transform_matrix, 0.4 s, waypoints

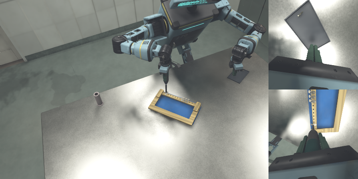R 432 -336 183, 1 1 -100, 75 -66 0, 36. L 495 171 43, 3 7 -100, 94 -34 0, 2. Base. Camera 1320 -745 1197, -65 14 -75, 33 93 -12
right matrix: 0.656 0.754 0.009 0.432 0.754 -0.656 0.006 -0.336 0.010 0.003 -1.000 0.183; gripper: 0.036
left matrix: 0.335 0.942 0.026 0.495 0.940 -0.336 0.068 0.171 0.073 0.002 -0.997 0.043; gripper: 0.002
base: 0.000 0.000 0.000

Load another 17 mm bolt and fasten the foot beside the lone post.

right matrix: 0.656 0.755 0.009 0.432 0.755 -0.656 0.006 -0.336 0.010 0.003 -1.000 0.184; gripper: 0.000
left matrix: 0.324 0.938 -0.122 0.492 0.883 -0.346 -0.317 0.092 -0.340 -0.005 -0.940 0.068; gripper: 0.000
